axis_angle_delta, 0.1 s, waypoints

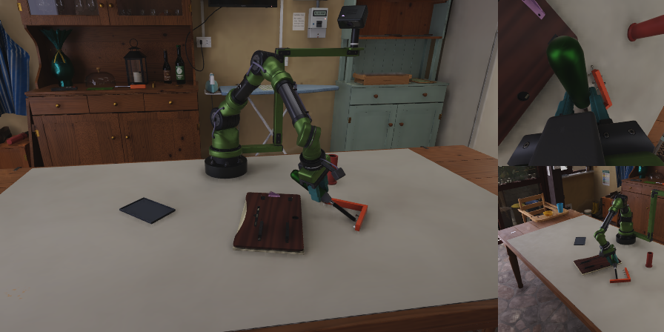R 392 248 70, -31 31 -90, -55 71 44, 32. Camera 1257 -93 507, -92 14 -36, 15 99 0

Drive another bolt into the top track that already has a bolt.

position: -0.4 -0.4 0.0; rotation: 0.89 -0.46 0.04 0.4; gripper: 2.2
